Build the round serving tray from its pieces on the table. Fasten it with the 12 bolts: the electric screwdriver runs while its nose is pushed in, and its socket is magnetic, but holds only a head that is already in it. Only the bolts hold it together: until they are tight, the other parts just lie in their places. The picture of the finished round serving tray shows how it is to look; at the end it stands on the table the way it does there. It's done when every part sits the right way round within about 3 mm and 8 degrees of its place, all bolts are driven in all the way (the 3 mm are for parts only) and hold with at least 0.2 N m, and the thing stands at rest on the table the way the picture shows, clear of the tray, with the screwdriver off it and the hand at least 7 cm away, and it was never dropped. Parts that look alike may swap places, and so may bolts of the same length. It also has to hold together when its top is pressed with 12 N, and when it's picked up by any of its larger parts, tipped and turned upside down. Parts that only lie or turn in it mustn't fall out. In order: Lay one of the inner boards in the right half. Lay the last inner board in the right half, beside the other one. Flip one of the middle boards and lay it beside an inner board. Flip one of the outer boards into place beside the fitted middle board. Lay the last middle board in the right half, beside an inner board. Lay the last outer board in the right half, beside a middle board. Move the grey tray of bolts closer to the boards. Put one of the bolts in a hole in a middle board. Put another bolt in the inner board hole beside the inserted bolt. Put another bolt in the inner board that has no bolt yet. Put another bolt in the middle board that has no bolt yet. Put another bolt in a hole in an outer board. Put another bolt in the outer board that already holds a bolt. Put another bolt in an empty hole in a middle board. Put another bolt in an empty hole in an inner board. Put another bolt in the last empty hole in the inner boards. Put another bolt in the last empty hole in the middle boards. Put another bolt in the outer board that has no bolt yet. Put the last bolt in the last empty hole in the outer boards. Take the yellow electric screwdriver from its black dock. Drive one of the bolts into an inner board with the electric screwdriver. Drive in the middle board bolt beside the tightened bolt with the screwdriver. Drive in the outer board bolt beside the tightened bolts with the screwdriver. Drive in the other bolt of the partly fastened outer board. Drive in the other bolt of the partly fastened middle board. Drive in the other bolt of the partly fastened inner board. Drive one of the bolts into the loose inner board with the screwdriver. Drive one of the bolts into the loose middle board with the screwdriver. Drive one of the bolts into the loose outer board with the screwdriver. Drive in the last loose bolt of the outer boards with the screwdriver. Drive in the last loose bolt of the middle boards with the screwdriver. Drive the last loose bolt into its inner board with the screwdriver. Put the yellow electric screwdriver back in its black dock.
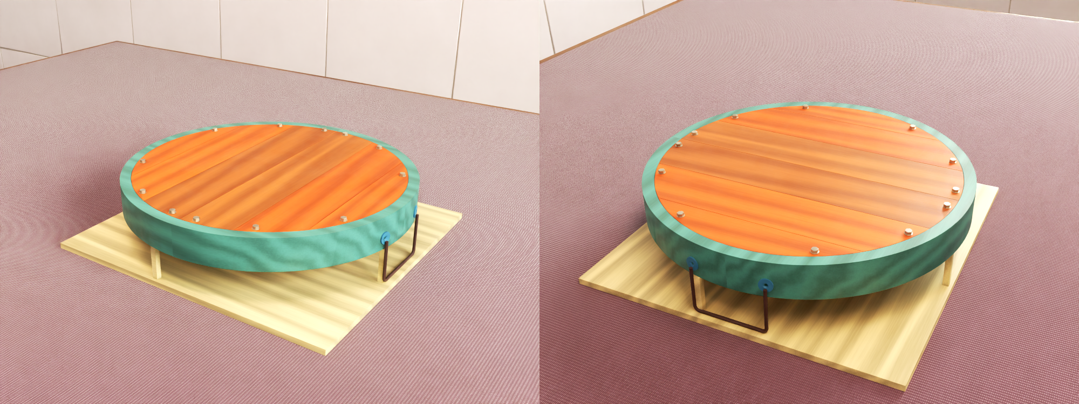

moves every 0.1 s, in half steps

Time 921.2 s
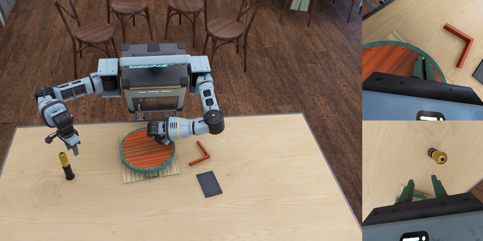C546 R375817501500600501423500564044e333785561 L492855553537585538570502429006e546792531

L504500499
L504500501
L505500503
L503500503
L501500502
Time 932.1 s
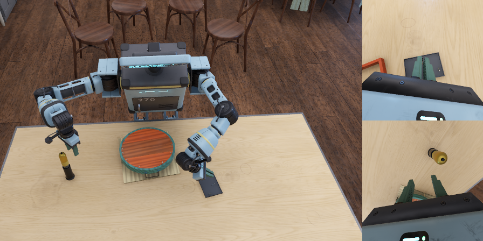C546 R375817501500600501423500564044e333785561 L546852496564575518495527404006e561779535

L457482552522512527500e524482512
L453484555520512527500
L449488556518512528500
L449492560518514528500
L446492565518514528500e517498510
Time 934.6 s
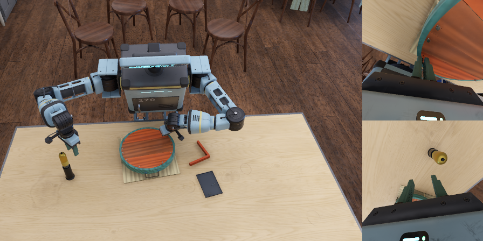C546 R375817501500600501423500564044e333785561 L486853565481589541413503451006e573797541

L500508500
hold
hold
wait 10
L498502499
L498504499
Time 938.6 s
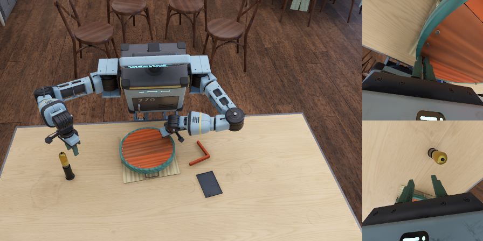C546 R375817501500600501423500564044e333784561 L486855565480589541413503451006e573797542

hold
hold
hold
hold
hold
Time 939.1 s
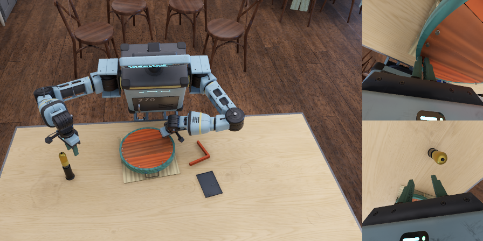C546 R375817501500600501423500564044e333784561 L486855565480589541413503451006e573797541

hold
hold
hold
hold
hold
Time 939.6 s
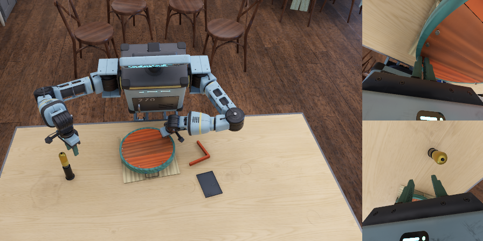C546 R375817501500600501423500564044e333784561 L486855565480589541413503451006e573797541

hold
hold
hold
L502500499499500498515
L502500499499500498507
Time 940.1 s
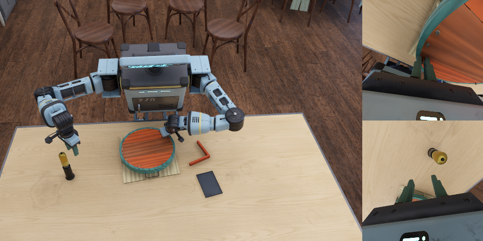C546 R375817501500600501423500564044e333784561 L486855565481589541413504451016e573797541

hold
L500500500
hold
L501486498498496501500
L505470495496488501500
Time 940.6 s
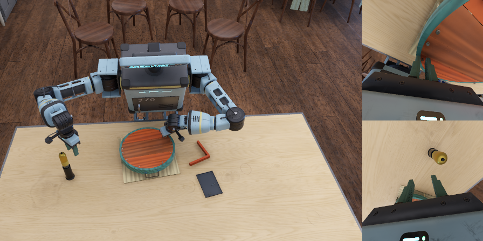C546 R375817501500600501423500564044e333784561 L486853564480590539414503449013e574796542

L511468487495478504500
L519476478495470504500
L527484469495466504500
L531488464495464505500
L540492457495462505500
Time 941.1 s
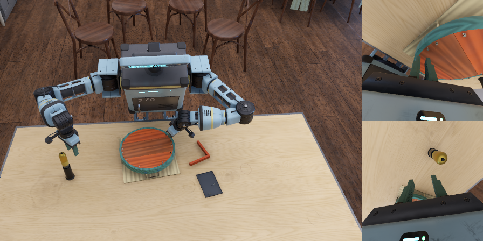C546 R375817501500600501423500564044e333784561 L493848556466590526434497425013e586793550

L545494454496464507500e561490560
L548494449496464507500
L551494444496464507500
L554498441498464509500
L559500437499464511500
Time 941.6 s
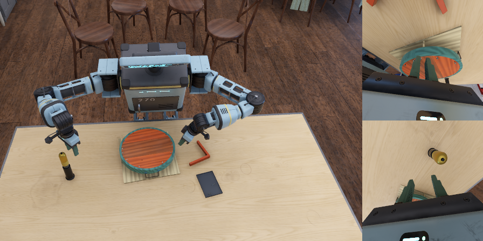C546 R375817501500600501423500564044e333784561 L507847541453588509464491407013e601792567

L562502432499466513500
L561504430501466512500
L563504430502466514500e521498544
L565504429502466514500
L563508430502466516500
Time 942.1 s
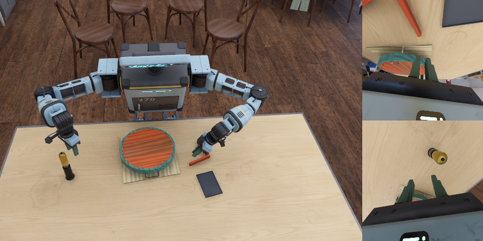C546 R375817501500600501423500564044e333784561 L525847522441581493497490401013e609792581

L561512430502466516500
L563514430503466518500
L562514432503468518500
L561520437504468520500
L560524439504470520500e498512501
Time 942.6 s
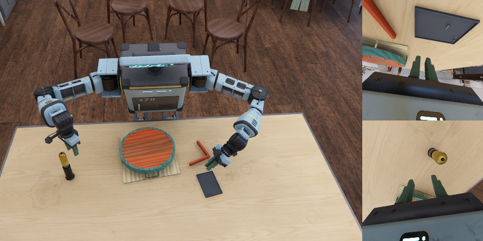C546 R375817501500600501423500564044e333784561 L542852503432570476530496405013e610796585

L552538448502478516500
L540552457503486510500
L524562474501492504500
L513560486
L506554492
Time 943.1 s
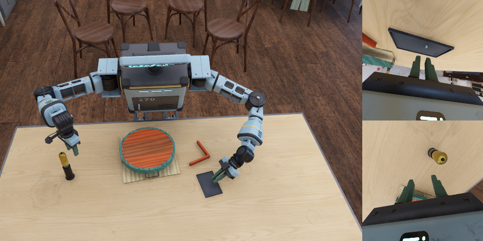C546 R375817501500600501423500564044e333784561 L550867495430565471538499408013e607803581

L503546495500500500500
L502534499
L500522500e496504493
L500512500
hold
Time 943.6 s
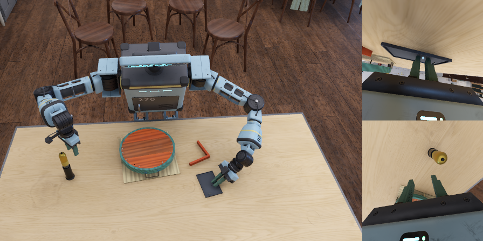C546 R375817501500600501423500564044e333784561 L550873494430565470539499408013e605806579

hold
hold
hold
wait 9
L501504502502500499487
hold
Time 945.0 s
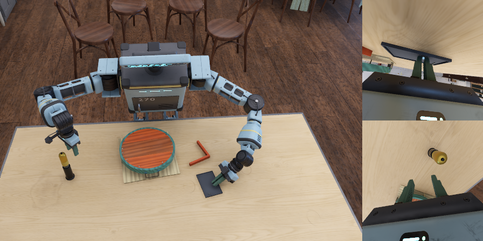C546 R375817501500600501423500564044e333784561 L550873494430565471539500408006e605806579

hold
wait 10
L499496502
L499470502
L498442501504498499500
L491430507514494498500
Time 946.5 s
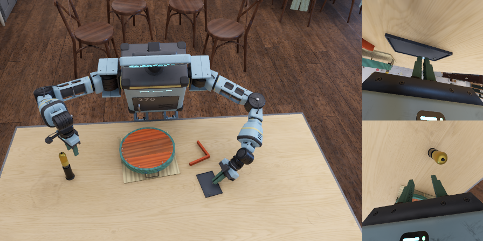C546 R375817501500600501423500564044e333784561 L550867495431566471539501408006e606803580

L484434515526490497500
L475444522533488493500
L467458530535488492500
L463470538533486493500e499468490
Re501508498 L460478543533486493500
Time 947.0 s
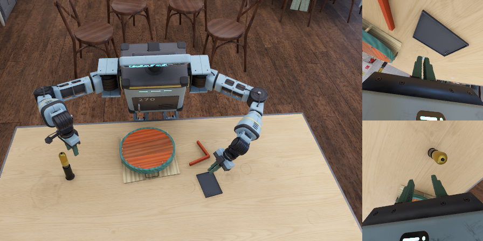C546 R375817501500600501423500564044e333784561 L543853502438577484551524417006e608793579

L454480549533486491500
L446482553532484489500
L443484556530482489500
L440486559530482487500e489478476
L436488560532484487500
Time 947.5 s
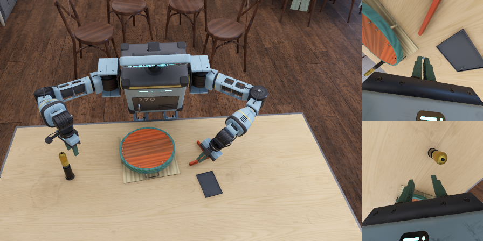C546 R375817501500600501423500564044e333785561 L528848516448585499566539436006e606788575

L435488562532482487500
L433490565529482485500
L432492567527482484500
L432494567528480482500e462478446
L432494567526480482500
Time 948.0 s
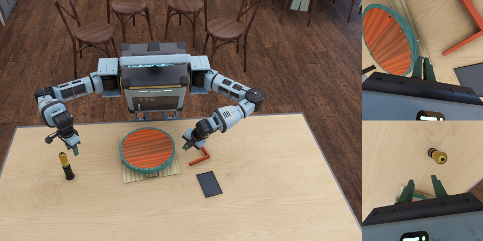C546 R375817501500600501423500564044e333785561 L510846534461591515581542460006e598783563

L432496567526480482500
L430500568526480480500e438480435
L432498567523480479500
L432498569523480479500
L435500564523480479500
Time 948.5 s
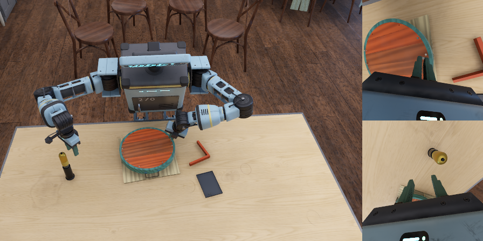C546 R375817501500600501423500564044e333785561 L491845553475592529594531485006e580778545

L438504561521480477500e408488447
L441506556518480476500
L444506551518482476500
L451508545517482479500
L461508538513484482500
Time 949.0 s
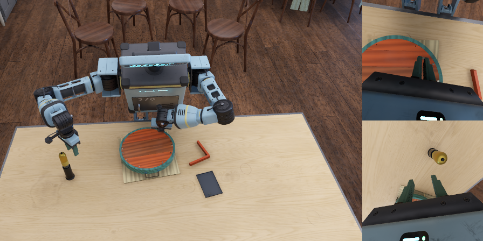C546 R375817501500600501423500564044e333785561 L475847568489590542599509506006e555777533

L471510529512488482500
L476514524510490485500
L480520518506494492500e462508492
L485524513
L491522507
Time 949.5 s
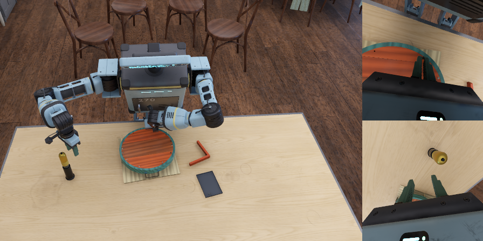C546 R375817501500600501423500564044e333786561 L469852574496587548599497514006e543780530

L499518502
L500512500
hold
hold
hold
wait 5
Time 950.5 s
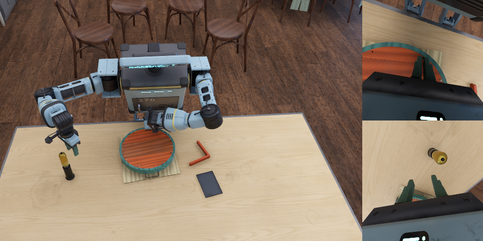C546 R375817501500600501423500564044e333786561 L469854575495588548599498514006e542781530

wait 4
L498502501
L497504503
L499506502
L500504500
L499502496
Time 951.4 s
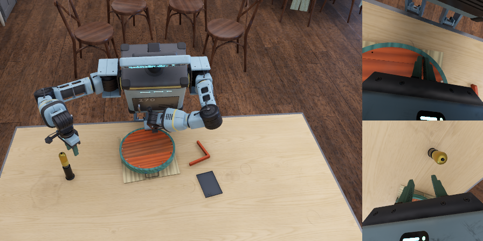C546 R375817501500600501423500564044e333786561 L468855575495587548599498514006e541782530

L501502496
L503502495
L506502498
hold
L505502503
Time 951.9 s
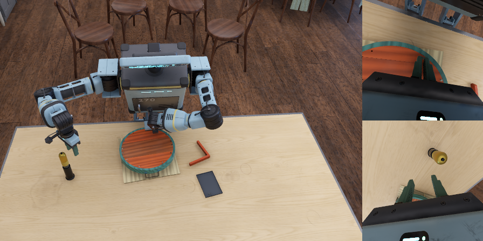C546 R375817501500600501423500564044e333786561 L469855574495587548599498514006e542782530

L503502503
L501502504
L499502504499500498500
L497504503
L496504499
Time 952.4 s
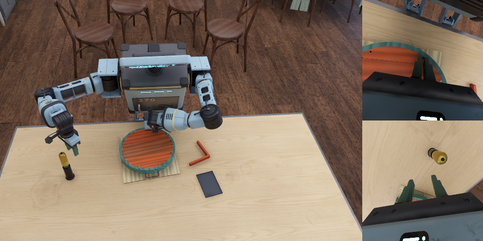C546 R375817501500600501423500564044e333786561 L469855575496588548599497514006e541781530

L497504497
L501502498
hold
hold
L502500499
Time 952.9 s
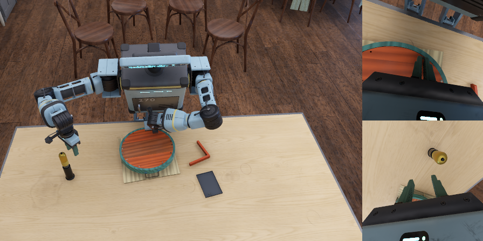C546 R375817501500600501423500564044e333786561 L469855575496588548599497514006e542782530

L502502499
L500504500
hold
hold
hold
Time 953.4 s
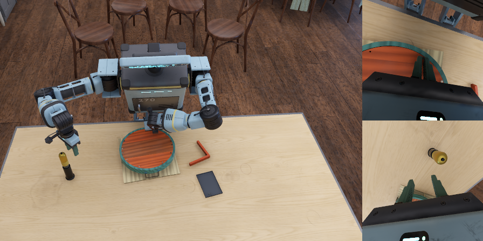C546 R375817501500600501423500564044e333786561 L469856575496588548599497514006e541782530

hold
hold
hold
hold
hold
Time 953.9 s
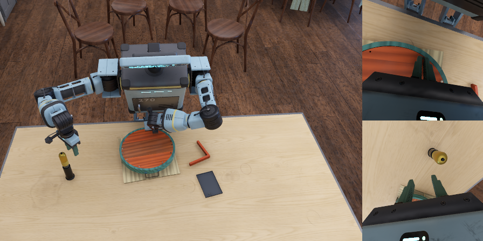C546 R375817501500600501423500564044e333786561 L469856575496588548599497514006e541782530

hold
hold
hold
hold
hold
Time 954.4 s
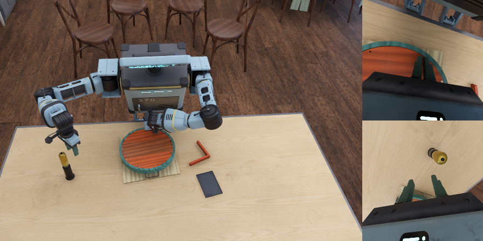C546 R375817501500600501423500564044e333786561 L469856575496588548599497514006e541782530

hold
hold
hold
hold
L500500500500500500515
L500500500500500500505
